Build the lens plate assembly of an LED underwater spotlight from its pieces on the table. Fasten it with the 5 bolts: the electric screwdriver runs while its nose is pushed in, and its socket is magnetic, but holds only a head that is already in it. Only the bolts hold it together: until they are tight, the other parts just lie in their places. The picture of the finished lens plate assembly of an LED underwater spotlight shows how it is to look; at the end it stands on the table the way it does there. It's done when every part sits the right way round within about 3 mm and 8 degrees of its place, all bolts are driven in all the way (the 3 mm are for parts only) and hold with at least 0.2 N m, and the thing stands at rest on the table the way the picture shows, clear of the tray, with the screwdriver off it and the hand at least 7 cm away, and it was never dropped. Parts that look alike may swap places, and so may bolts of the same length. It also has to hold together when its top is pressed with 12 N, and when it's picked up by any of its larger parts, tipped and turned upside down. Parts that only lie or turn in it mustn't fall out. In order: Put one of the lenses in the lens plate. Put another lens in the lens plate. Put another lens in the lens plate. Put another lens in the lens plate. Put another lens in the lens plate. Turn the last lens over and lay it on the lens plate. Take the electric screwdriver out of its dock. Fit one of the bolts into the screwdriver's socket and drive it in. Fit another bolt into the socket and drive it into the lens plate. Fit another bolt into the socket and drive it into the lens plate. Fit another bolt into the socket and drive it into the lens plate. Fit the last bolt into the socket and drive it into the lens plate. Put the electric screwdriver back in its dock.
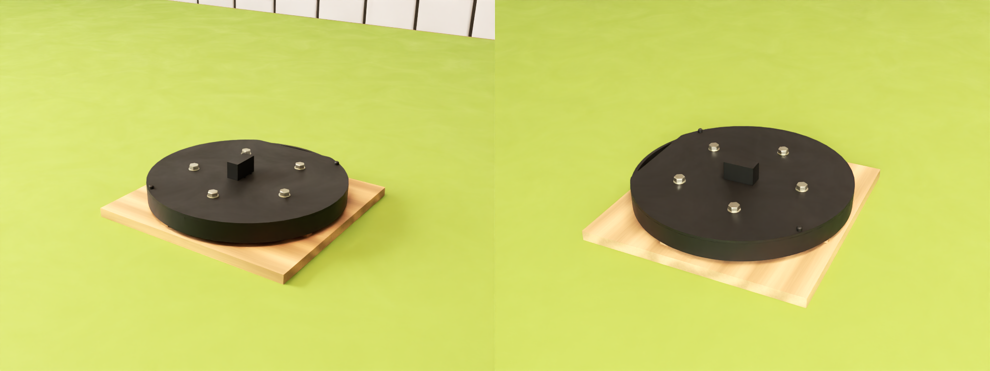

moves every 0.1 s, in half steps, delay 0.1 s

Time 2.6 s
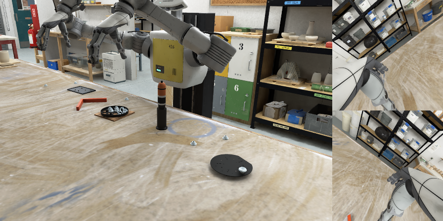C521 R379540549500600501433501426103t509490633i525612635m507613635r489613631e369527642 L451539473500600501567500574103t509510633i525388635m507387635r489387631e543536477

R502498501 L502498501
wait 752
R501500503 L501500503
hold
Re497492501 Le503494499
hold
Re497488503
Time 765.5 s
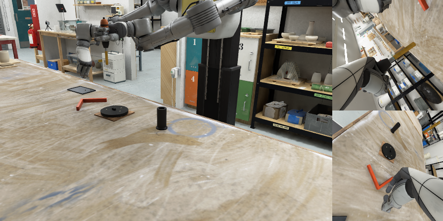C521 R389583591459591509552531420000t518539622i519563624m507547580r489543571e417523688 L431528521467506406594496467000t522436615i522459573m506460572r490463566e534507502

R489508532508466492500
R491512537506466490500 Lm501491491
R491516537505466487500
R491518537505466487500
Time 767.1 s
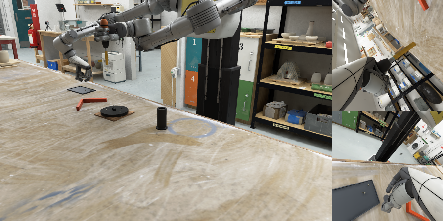C521 R381599620491600496599509507000t518539622i519563624m507547580r489543571e414521677 L431529521467506406594496467000t522436615i521459573m506460572r490463566e534507502

R493512521506476492500
R496512520505478493500
R499510519505480493500
R499508517504482495500
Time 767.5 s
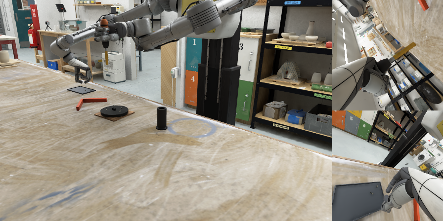C521 R379602624498600497597502524000t518539622i519563624m507547580r489543571e413523672 L431529521467506406594496467000t522436615i521459573m506460572r490463566e534507502

R499514513503488497500 Lm500491491
R501522507
R504522502
R504516502
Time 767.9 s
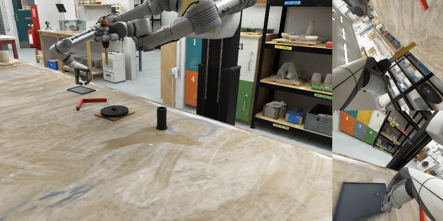C521 R379606627501600499595499531000t518539622i519563624m507547580r489543571e414525669 L431528521467506406594496467000t522436615i521459573m506460572r490463566e534507502

R502508501
Lm501490492
hold
R504496500 Li501492488
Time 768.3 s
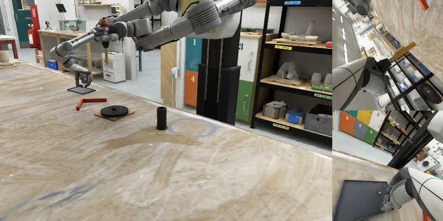C521 R379608627501600499595500531000t518539622i519563624m507547580r489543571e414526669 L431528521467506406594496467000t522436615i521459573m506460572r490463566e534507502

hold
hold
hold
Lm500490492
hold
hold
hold
Lm499491491r499492493
hold
hold
hold
hold
hold
Lm500490492
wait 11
R504500506500498500500
R504502512500496500500
R502508520500496500500 Lm501490492
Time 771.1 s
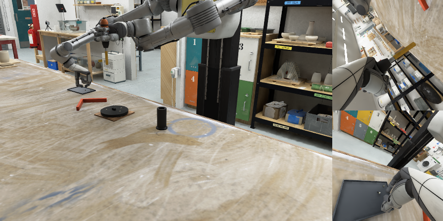C521 R379608627501600499595499532000t518539622i519563624m507547580r489543571e414526669 L431528521467506406594496467000t522436615i522459573m506460572r490463566e534507502

R501510524500496500500
R502514522500496500500
R501514518499496502500
R502514510
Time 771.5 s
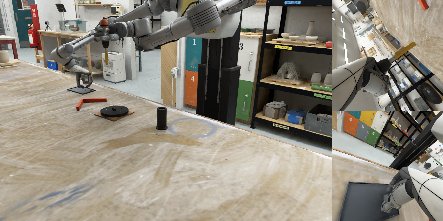C521 R379611632501600499594499535000t518539622i519563624m507547580r489543571e415527671 L431528521467506406594496467000t522436615i522459573m506460572r490463566e534507502

R503512503
R504510502 Lm500491491
R504508502 Lr500492493
hold
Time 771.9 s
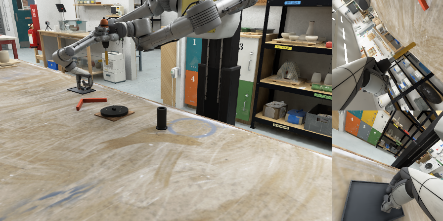C521 R378614633501600499594500535000t518539622i519562624m507547580r489543571e415528670 L431528521467506406594496467000t522436615i522459573m506460572r490463566e534507502

Lm499490492
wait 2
Ri499501501 Lr499492493
Rt501502500i500499501
Rt501505500i500496501
hold
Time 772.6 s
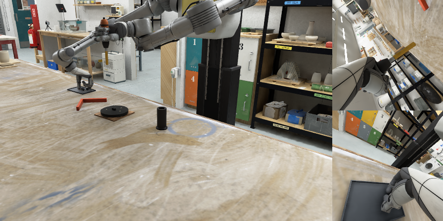C521 R379614633501600499594500535000t518540622i519562623m507547580r489543571e415529670 L431528521467506406594496467000t522436615i522459573m506460572r490463566e534507502

Rt501505500i500496500
Rt500501500i500500501
R502496501t500504499i500497499m500500499r500500499
Rt500506497i501494497m500500496r500500497
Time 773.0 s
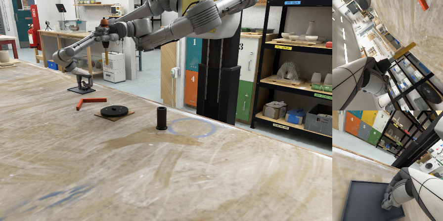C521 R379614633500600499594500535000t519544622i519558623m507547580r489543571e415528670 L431528521467506406594496467000t522436615i522459573m506460572r490463566e534507502

R504502502t500507497i501493497 Lm500491491
Rm500500496r500500497
R504500500m500500497r500500497
Rt501507498i501495498m500500497r500500497
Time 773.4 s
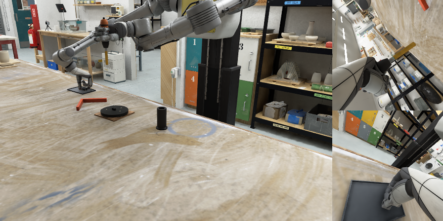C521 R378614633500600499594500535000t519545622i520556623m507547576r489543568e415529670 L431528521467506406594496467000t522436615i522459573m506460572r490463566e534507502

Rt501507498m500500497r500501497
Rt501507498m500500497r500501497
Rt501506497m500500497r500501497 Lm501490492
Rt501506497m500500497r500501497
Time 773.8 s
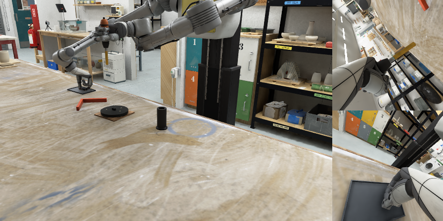C521 R378614633500600499594500535000t519545622i520557623m507547572r489544564e415529670 L431528521467506406594496467000t522436615i522459573m506460572r490463566e534507502

Rt501506497m500500497
Rm500501497r500501498
Rr500502499
Lm500490492
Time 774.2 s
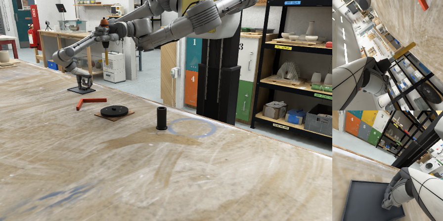C521 R378614633500600499594500535000t519545622i520556623m507548568r489546561e415529670 L431528521467506406594496467000t522436615i522459573m506460572r490463566e534507502

hold
hold
hold
Lm499490492
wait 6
Lm500491491
Li500492488
hold
hold
hold
hold
Rt501507497
hold
R504492502 L500498494
R504480502 L500498485
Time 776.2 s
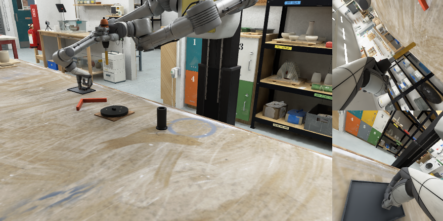C521 R379614633500600499594500535000t519545622i520556623m507548568r489547560e415528670 L431529521467506406594496467000t522436615i521459573m506460572r490463566e534507502

R503464499 L496496472
R501452498500502504500 L495494465
R487456490499506513500 L494496463503502499500e509486489
R473470482498512521500e491478501 L493496465m501490492
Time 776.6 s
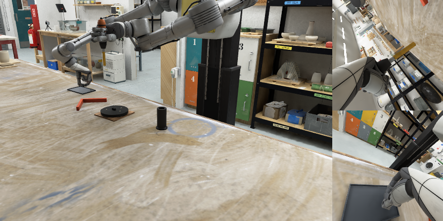C521 R377606632496600499594504534000t519545622i520556623m507548568r489547560e414524675 L429528514467506406594495467000t522436615i521459573m506460572r490463566e536506500

R461482475495516526500 L493498469
R455486473496516531500 L496498474
R454488474497518533500 L499500482
R455486473496518535500 L501498487i501492488m500490492
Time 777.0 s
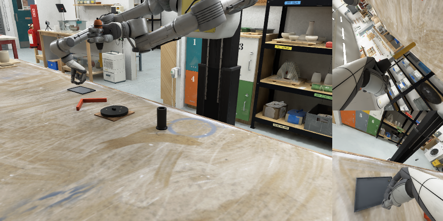C521 R367604626476597499595524522000t519545622i520556623m507548568r489547560e413521675 L427529509466506406594495466000t522436615i521459573m506460572r490463566e538504498

R458486471494518534500 L503498493
R456484471492518534500
R457478467489518532500i501496498
R458474465487516531500
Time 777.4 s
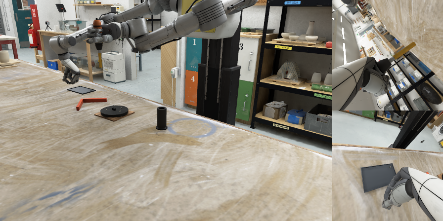C521 R356601620454589499588546508000t519545622i520556623m507548568r489547560e413521675 L427529508466506406594495466000t522436615i522459573m506460572r490463566e538504498

R460472461483516530500
R461470458481516529500 Lm499490492
R462470456481516529500
R462472456481516531500
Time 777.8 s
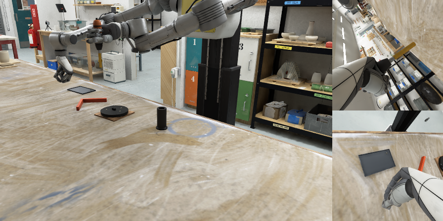C521 R347595611437577497577563492000t519545622i520557623m507548568r489547560e413521675 L427529508466506406594495466000t522436615i522459573m506460572r490463566e538504498

R461470453479516530500 Lr499492493
R464464452477514529500
R466458451474512526500
R471454449472510525500
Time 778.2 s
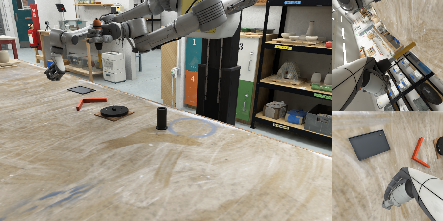C521 R338588601423563493562574473000t519545622i520557623m507548568r489547560e414523674 L427529508466506406594495466000t522436615i522459573m506460572r490463566e538504498

R474452448470510524500
R477452447470508524500
R477452447469508522500t502507497
R479452448469508522500t502507497 Lm500491491
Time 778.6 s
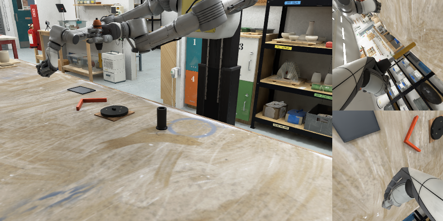C521 R332578590413548487548575454000t519545622i520557623m507548568r489547560e414525673 L427529508466506406594495466000t522436615i522459573m506460572r490463566e538504498

R486450446467506521500t502507497
R492448447466502518500t502507497
R499444445464498518500t502507497 L504496502
R506444444465496516500t502507497
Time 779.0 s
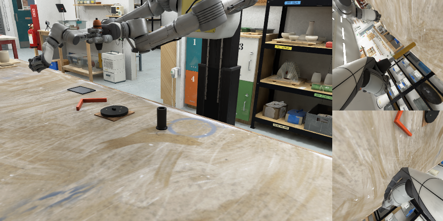C521 R328567578408533480538567436000t519545622i520557623m507548568r489547560e416529671 L427529508466506406594495466000t522436615i522459573m506460572r490463566e538504498

R511444444465496516500t502507497 Lm501490492
R512444444465494516500t502507497
R514444445463492515500t502507497
R521446446464490513500t502507497
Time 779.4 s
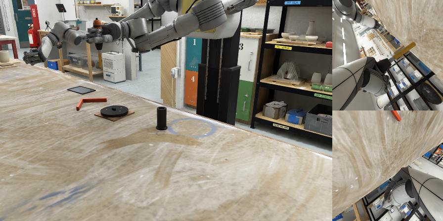C521 R330555566406518470535552422000t519545622i520557623m507548568r489547560e419535669 L427529508466506406594495466000t522436615i522459573m506460572r490463566e538504498

R531448448466486509500t502507497
R541448450468482508500t502507497 Lm500490492
R545450449468480508500t502507497
R545454449469480507500t502506497
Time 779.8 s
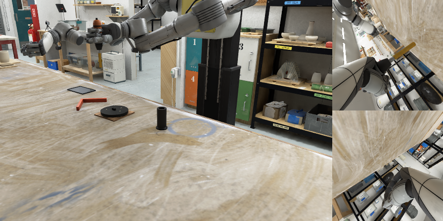C521 R337545554410504457541535416000t519545622i520557623m507548568r489547560e421539667 L427529508466506406594495466000t522436615i522459573m506460572r490463566e538504498

R551458452470478505500t502506497
R559462453472474505500t502506497 Lm499490492
R568472457475470503500t502507497
R578480459478468502500t502507497
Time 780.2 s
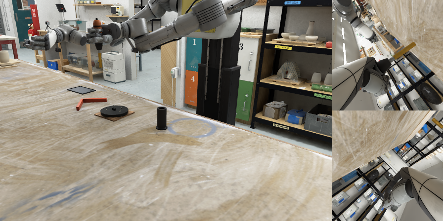C521 R348537543419492443555519419000t519545622i520557623m507548568r489547560e420538668 L427529508466506406594495466000t522436615i522459573m506460572r490463566e538504498

R585486464483466499500t502506497
R586490465485466500500t502506497
R586496471487464499500t502506497e461422499
R589506474491462496500t502506497
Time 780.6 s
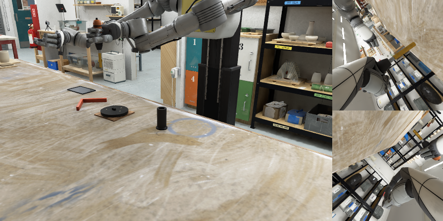C521 R366535535434484427573510432000t519545622i520557623m507548568r489547560e415528670 L427529508466506406594495466000t522436615i522459573m506460572r490463566e538504498

R588518482495462496500t502506497
R590530486502462494500t503506497
R592536488504462495500t503506497 Lm500491491r500492493
R591538490506462496500t503506497
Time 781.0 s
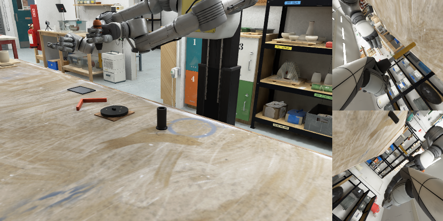C521 R385540531454485412588506453000t519546622i520557623m507548568r489547560e411517667 L427529508466506406594495466000t522436615i522459573m506460572r490463566e538504498

R590542492509462495500t502506498i500495498
R588544496509464493500t502506498
R585552503511466494500t503506497e493480460
R582558511516466494500t503506497i501494497
